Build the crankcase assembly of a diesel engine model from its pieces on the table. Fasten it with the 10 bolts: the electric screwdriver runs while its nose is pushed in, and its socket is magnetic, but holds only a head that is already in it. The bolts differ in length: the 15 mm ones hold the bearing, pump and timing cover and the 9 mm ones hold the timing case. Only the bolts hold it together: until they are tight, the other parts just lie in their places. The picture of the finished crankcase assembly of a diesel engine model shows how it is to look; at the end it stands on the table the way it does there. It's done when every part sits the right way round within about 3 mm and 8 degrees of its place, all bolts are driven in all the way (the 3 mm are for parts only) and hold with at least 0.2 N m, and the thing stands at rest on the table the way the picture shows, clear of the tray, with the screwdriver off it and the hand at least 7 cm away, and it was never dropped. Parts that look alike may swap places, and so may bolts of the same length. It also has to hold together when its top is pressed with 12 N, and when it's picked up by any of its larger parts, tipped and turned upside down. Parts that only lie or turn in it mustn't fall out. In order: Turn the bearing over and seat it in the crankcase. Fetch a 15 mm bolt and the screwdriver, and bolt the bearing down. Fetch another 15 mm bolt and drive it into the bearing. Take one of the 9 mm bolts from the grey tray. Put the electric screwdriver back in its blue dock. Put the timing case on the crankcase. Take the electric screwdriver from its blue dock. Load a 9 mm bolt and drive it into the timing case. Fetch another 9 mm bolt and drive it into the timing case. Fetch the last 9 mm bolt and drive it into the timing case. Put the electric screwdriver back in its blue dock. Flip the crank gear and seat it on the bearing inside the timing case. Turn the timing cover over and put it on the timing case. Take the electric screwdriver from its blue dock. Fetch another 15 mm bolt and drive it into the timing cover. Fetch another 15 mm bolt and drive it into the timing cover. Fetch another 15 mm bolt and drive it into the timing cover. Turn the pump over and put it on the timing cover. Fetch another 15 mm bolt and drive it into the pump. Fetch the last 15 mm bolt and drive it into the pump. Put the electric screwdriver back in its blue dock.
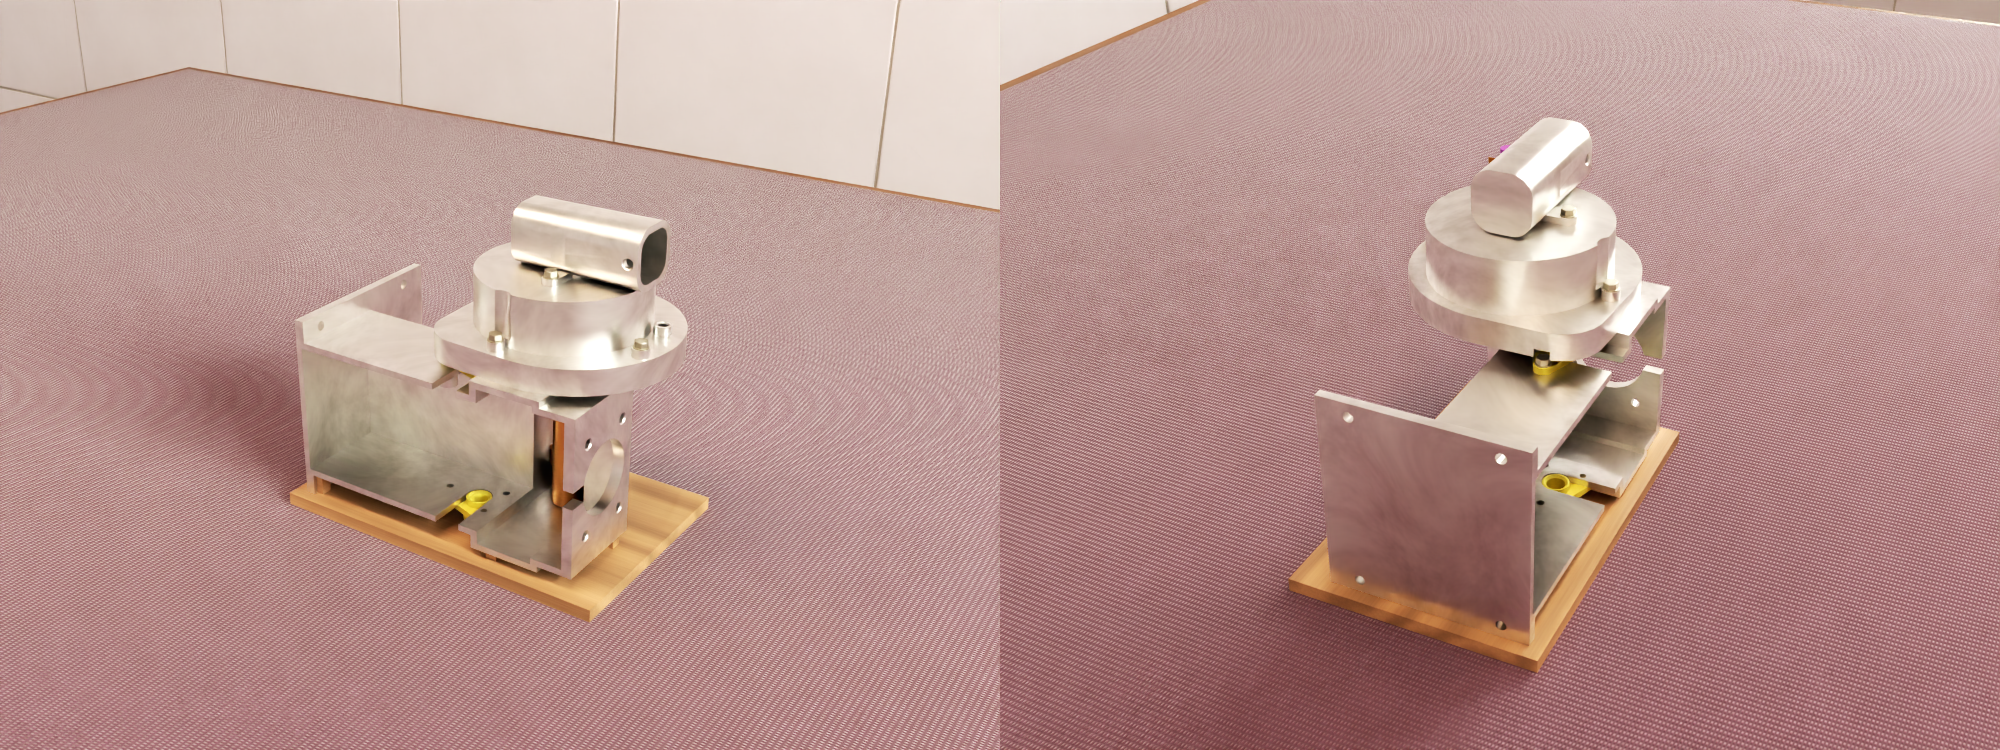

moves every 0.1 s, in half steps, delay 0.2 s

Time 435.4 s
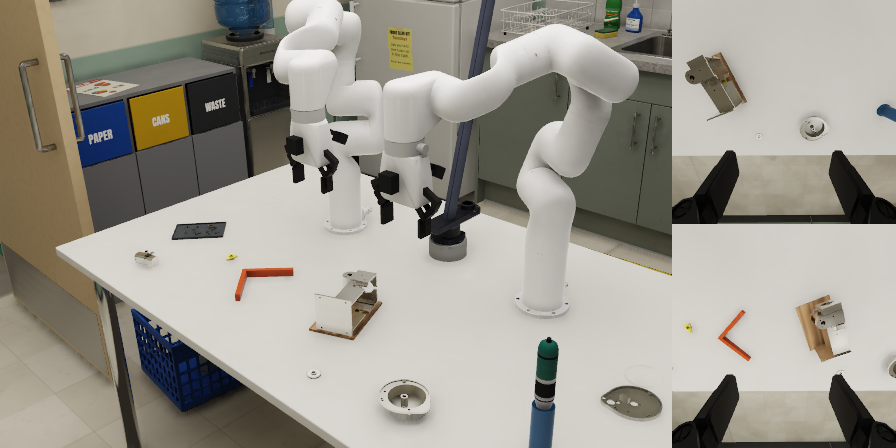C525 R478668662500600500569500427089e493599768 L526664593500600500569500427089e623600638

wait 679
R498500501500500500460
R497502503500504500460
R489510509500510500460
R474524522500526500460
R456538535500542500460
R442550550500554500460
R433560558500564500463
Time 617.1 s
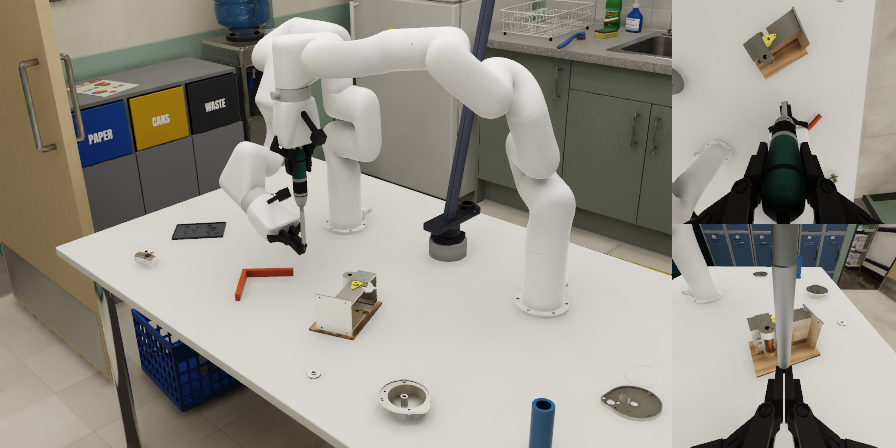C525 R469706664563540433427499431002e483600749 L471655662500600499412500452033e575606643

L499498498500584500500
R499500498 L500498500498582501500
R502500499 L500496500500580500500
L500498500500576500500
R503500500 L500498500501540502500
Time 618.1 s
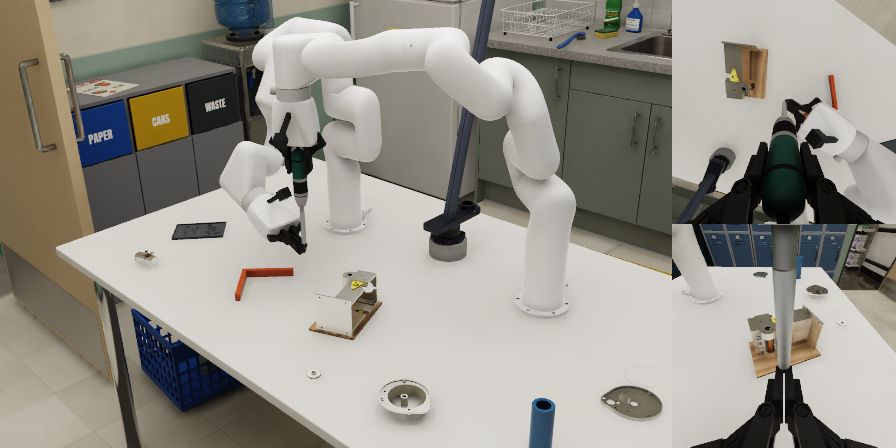C525 R469706664563540433427499431002e483600749 L471655661500600500402500520033e575607642

R502500499 L499498498500474500500
hold
L500498500498498501500
hold
hold
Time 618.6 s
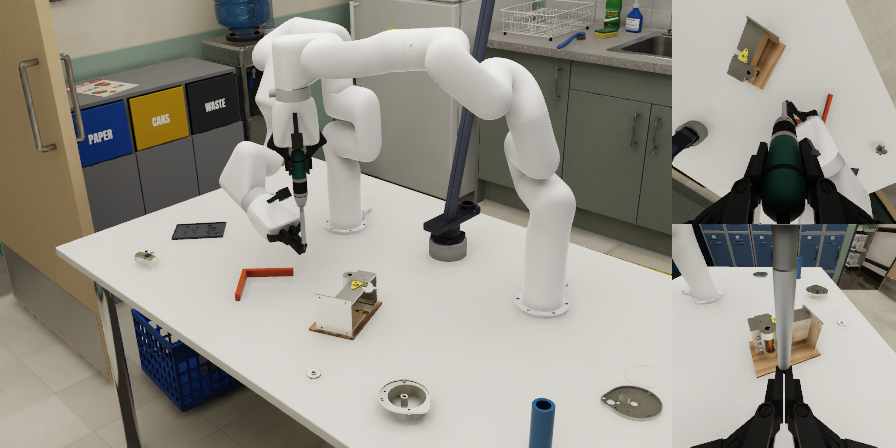C525 R469706664563540433427499431002e483600749 L471655661501600500400501491033e575607642

hold
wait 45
R500500500500500500503
hold
R498500501 L500496500
R497500503 L501494502
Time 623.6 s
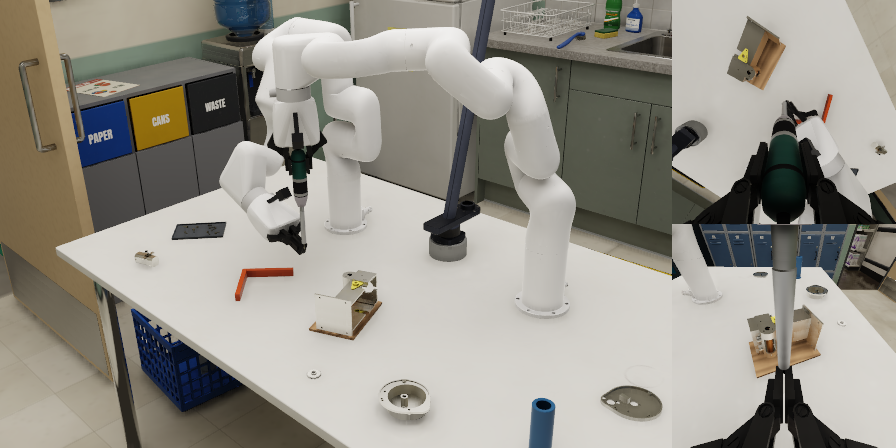C525 R469706664563540433427499431006e483600749 L471655661500600500400500491033e575607642

R488502510502502499500 L507492496
R477504522506502498500 L516488488
R463508540518510490500 L535490473
R448512556537520481500 L556500457
R440514568555530471500 L569512443
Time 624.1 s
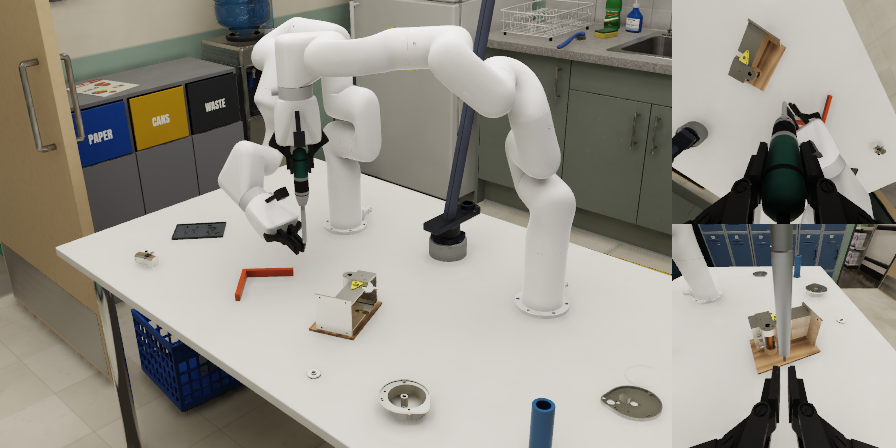C525 R465707668562542433425506434008e482600750 L475653659500600499400500491033e579604642

R434516573566540467500 L575518437502500499500
R429518577572548464500 L578520440
R429518577571552465500 L574522444
R426518580572558467500 L561524455
R429516577570560468500 L542522466
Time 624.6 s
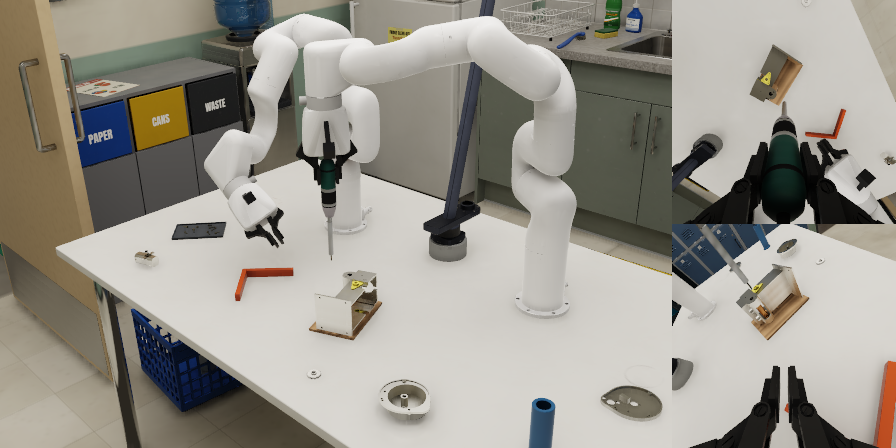C525 R450711685555558440418551475008e484599755 L492658645500600500400500491033e600599643

R429516574566562469500 L522514483
R429518577564566474500 L509508492
R430520579561570476500
R429520580560574480500
R430520579555576481500
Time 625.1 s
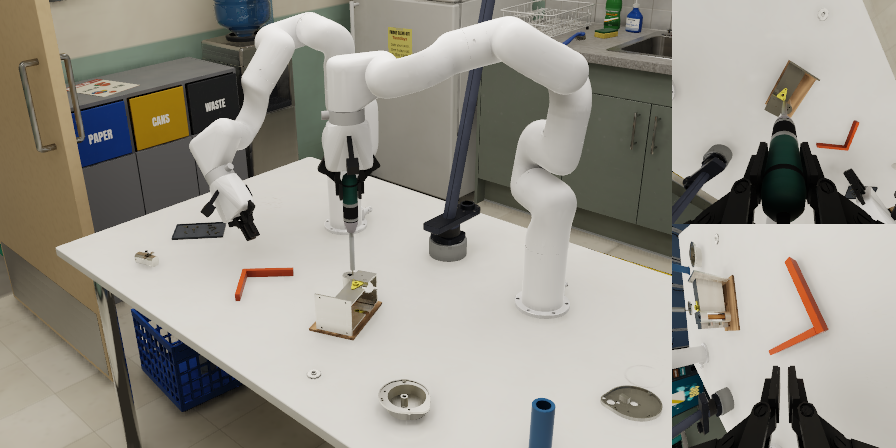C525 R431715706543577452445564554008e483599758 L500662639500600500400500491033e606598644

R428516576554578485500
R429518577552580487500
R429516577549584489500
R432518580544586493500
R429516577540588497500
